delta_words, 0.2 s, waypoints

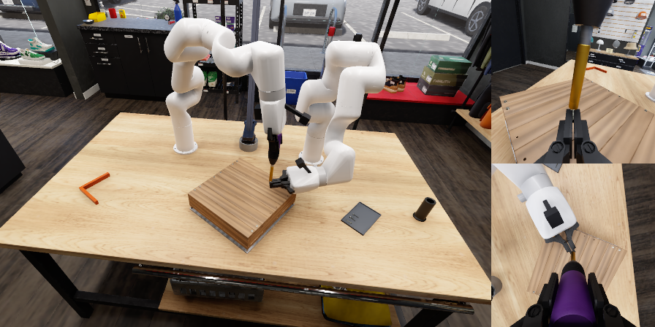R 108 458 688, 15 99 -5, -33 0 -95, 36. L 129 649 695, -99 10 -14, -15 -14 98, 2. Camera 807, 2 63 78, 100 -3 0

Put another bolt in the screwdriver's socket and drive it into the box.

R right 0 tipaway 0 close 36 L near 2 tipnear 7 tipright 1 close 2
